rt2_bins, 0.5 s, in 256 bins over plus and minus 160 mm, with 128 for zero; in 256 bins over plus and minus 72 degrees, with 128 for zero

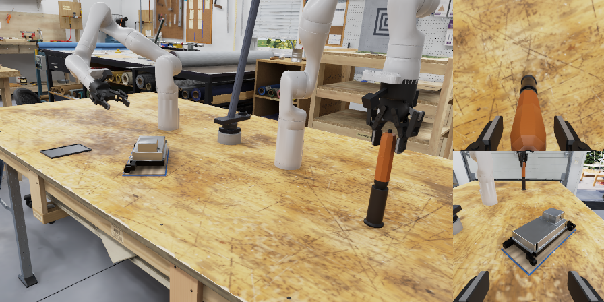R 349 -285 910, -4 92 -39, 100 5 0, 85. L 258 713 978, 0 1 -100, -36 -93 -1, 60. Camera 1137 976 1203, -72 -62 -31, -67 74 5

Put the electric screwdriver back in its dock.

0 128 128 128 128 128 128 0 128 128 139 128 128 127 63
